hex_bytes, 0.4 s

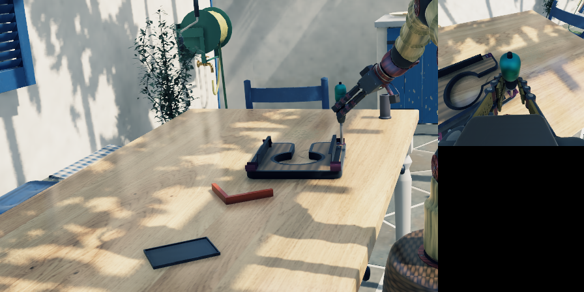R 355 448 1978, -55 64 54, 69 -2 72, 30. Base. Camera 591, -2 26 96, 100 8 0

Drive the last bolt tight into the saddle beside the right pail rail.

81F82D7A782B861839FFF800800800
